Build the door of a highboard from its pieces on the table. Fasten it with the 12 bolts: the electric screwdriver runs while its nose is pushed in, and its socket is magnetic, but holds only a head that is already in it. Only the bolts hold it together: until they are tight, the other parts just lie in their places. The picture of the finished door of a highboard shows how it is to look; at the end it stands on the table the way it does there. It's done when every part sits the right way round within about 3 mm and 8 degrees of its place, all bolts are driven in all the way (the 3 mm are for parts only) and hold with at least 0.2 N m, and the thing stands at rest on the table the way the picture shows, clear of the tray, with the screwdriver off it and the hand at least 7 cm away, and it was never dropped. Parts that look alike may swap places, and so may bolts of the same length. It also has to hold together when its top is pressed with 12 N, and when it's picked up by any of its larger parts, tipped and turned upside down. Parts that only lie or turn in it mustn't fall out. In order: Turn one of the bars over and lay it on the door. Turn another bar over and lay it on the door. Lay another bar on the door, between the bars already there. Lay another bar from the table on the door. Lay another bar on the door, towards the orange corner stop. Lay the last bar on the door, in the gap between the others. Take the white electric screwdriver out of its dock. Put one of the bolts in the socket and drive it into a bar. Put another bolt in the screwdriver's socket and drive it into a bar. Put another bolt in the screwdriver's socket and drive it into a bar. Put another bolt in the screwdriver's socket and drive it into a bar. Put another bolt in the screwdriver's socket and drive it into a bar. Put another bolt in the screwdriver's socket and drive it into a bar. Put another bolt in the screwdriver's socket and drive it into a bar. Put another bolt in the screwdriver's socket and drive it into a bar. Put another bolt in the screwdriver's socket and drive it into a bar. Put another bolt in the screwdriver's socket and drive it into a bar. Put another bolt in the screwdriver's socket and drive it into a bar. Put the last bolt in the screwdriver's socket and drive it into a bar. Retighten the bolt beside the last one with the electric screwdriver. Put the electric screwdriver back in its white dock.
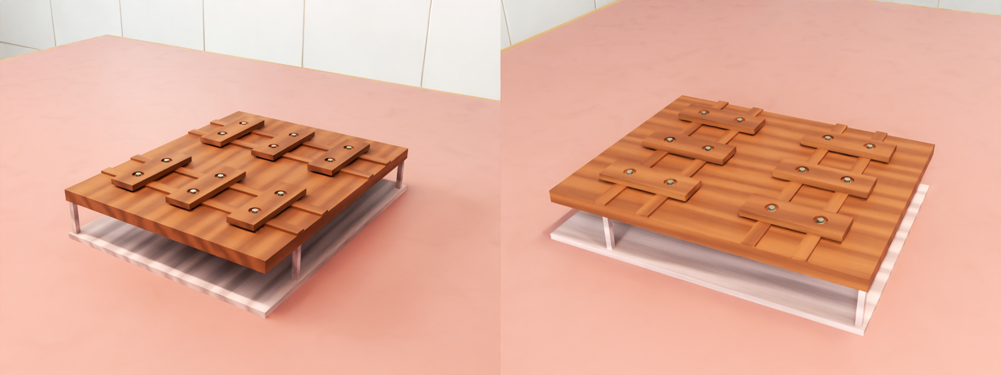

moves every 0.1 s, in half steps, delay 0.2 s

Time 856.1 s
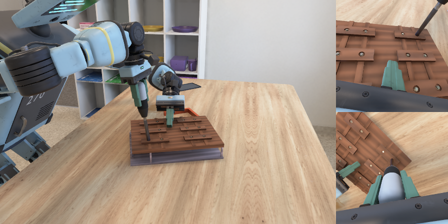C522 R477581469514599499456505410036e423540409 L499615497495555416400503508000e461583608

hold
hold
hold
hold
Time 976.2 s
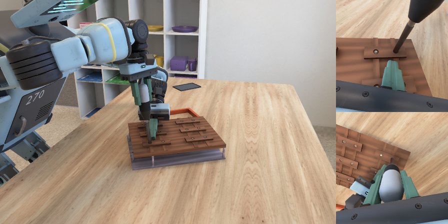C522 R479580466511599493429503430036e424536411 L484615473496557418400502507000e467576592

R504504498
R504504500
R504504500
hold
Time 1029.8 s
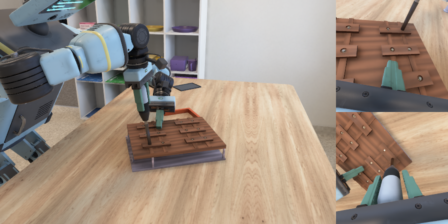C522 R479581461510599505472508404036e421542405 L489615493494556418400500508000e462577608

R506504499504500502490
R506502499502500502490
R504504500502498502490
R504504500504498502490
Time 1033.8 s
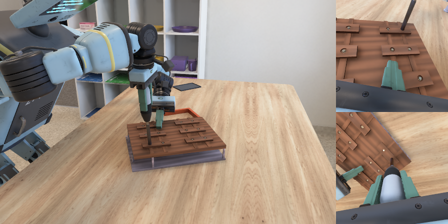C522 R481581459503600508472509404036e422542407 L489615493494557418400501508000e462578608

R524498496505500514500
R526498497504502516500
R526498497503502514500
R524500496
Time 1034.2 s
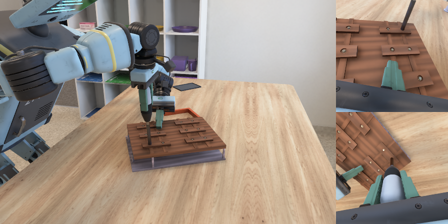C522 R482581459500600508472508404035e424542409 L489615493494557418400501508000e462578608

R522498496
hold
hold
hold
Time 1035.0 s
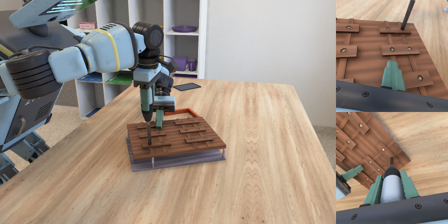C522 R483581459498600508472507404036e424542410 L489615493494557418400501508000e462578608

R524498500501500510500
R528496501499502512500
R528496503497502514500
R515498505496500517465
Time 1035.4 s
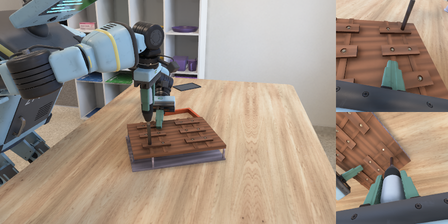C522 R483581459497600507472506404035e425541412 L489615493495557418400501507000e462578608

R508496503
hold
hold
hold
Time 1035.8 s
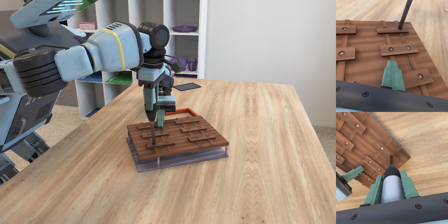C522 R485581460495600508472506404036e427541413 L490615493495557418400502507000e462578609

hold
hold
hold
hold
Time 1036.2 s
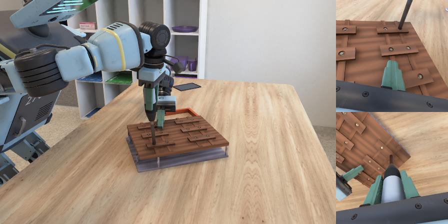C522 R485581460494600508472506404036e427541414 L490615493495557418400502507000e462578609

hold
hold
hold
hold
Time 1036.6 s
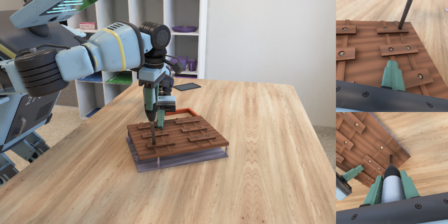C522 R485581460493599508472505404036e427541414 L490615493495557418400502507000e462578609

hold
R512496499
hold
hold
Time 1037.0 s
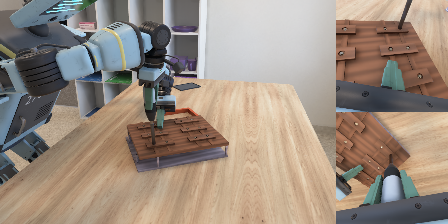C522 R485581460493599507472505404036e427541414 L490615493495557418400502507000e462578609

hold
hold
hold
hold
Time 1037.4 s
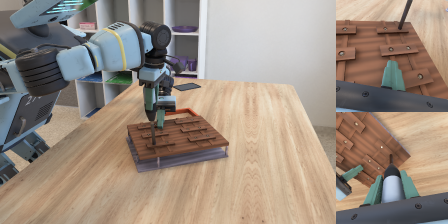C522 R485581460493599507472505404036e427541415 L490615493495557418400502507000e462578609

hold
hold
hold
hold
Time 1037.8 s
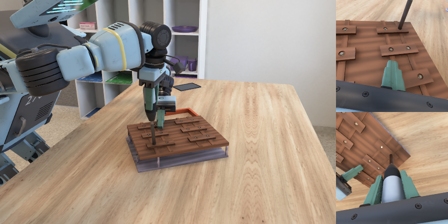C522 R485581460492599507472505404036e427541415 L490615493495557418400502507000e462578609

hold
hold
hold
hold
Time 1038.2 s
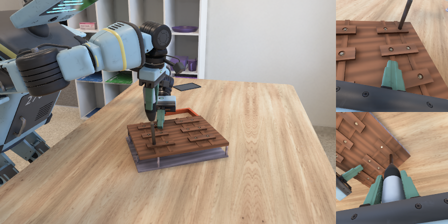C522 R485581460492599507472505404036e427541415 L490615493495557418400502507000e462578609

hold
hold
hold
hold
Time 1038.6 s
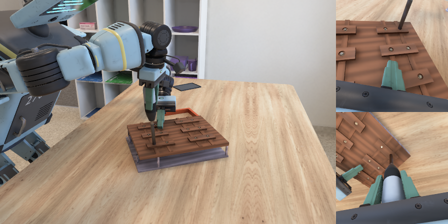C522 R485581460492599507472505404036e427541415 L490615493495557418400502507000e462578609

hold
hold
hold
hold
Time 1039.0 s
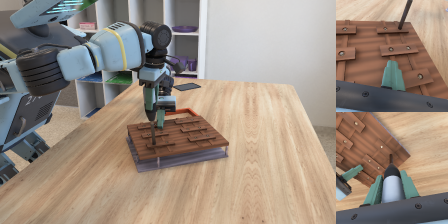C522 R485581460492599507472505404036e427541415 L490615493495557418400502507000e462578609

hold
hold
hold
hold
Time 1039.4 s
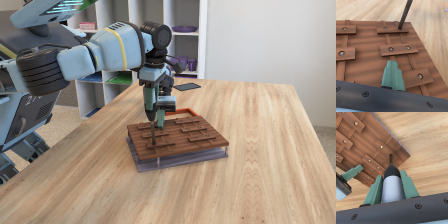C522 R485581460492599507472505404036e427541415 L490615493495557418400502507000e462578609

hold
hold
R512496497
R510496497
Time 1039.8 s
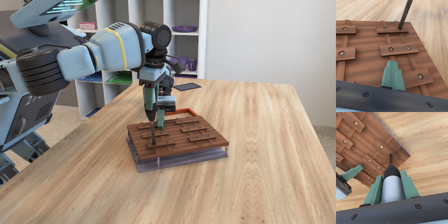C522 R485581460492599507472505404036e427541415 L490615493495557418400502507000e462578609

R508496497498502500500
R506498497
R506498497
R506498497
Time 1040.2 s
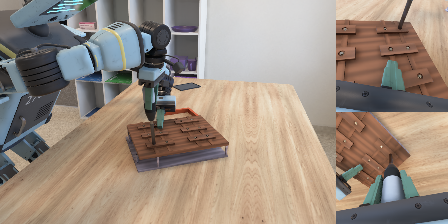C522 R485581460493599507471505404036e427541414 L490615493495557418400502507000e462578609

R504498498498500502500
R504498498496500502500
hold
hold
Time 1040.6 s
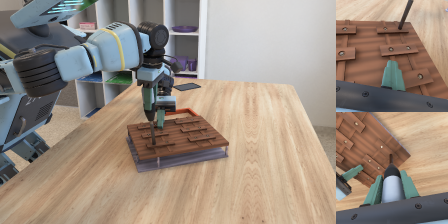C522 R484581460495600507472506404036e426541413 L490615493495557418400502507000e462578609

hold
hold
hold
hold
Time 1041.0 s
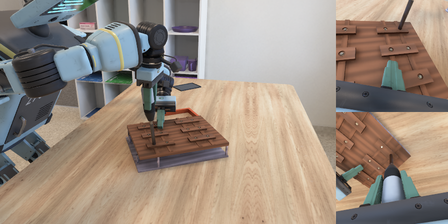C522 R484581460495600507472506404036e426541413 L490615493495557418400502507000e462578609

hold
hold
hold
hold
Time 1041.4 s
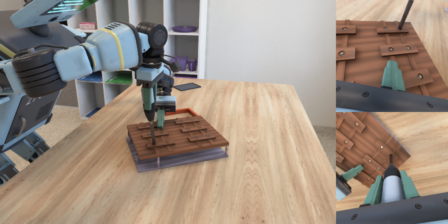C522 R484581460496600507471505404036e426541412 L490615493495557418400502507000e462578609

hold
hold
hold
hold
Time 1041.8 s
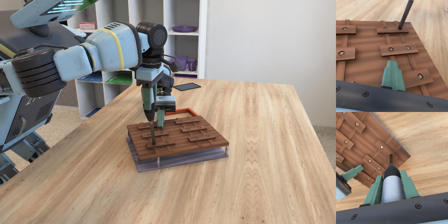C522 R484581460496600507472505404036e426541413 L490615493495557418400502507000e462578609

hold
hold
hold
hold
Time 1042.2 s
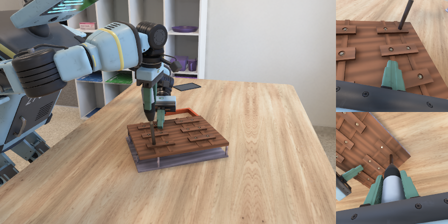C522 R484580460496600507472505404036e426541413 L490615493495557418400502507000e462578609

hold
hold
R504498496
R504498498498500504500
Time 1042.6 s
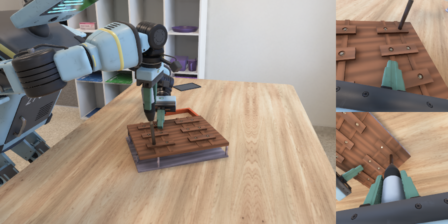C522 R484580460496600507472505404036e426541412 L490615493495557418400502507000e462578609

hold
R504500498
R502500498
hold
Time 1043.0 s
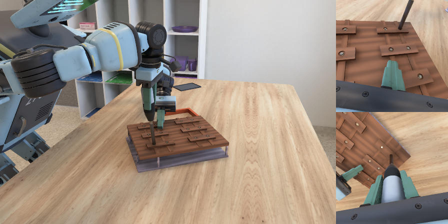C522 R484580460497600507472506404036e426541412 L490615493495557418400502507000e462578609

hold
R502500498
hold
R502500498497500506500
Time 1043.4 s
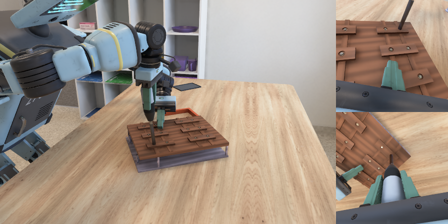C522 R484580460497600507472506404036e425541412 L490615493495557418400501507000e462578609

hold
hold
hold
hold
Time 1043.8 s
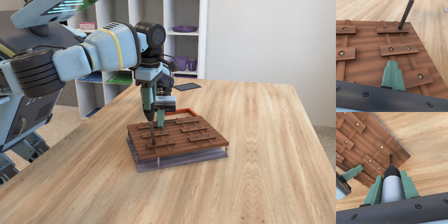C522 R484580461497600507472506404036e425541412 L490615493495557418400501507000e462578609

hold
hold
R504504498497500506540
R504504498497500506540
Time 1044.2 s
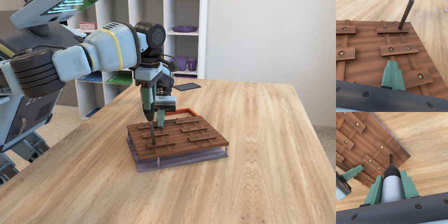C522 R484580461497600507472506404036e425541412 L490615493495557418400501507000e462578609

R504504498499500506540
R504502502500500504533
hold
hold
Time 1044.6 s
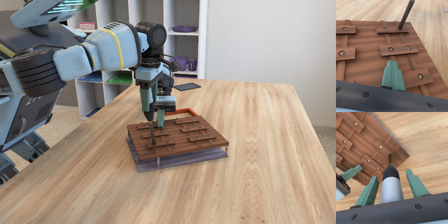C522 R484580460495600506471505404073e426541412 L490615493495557418400501507000e462578609

hold
hold
hold
hold
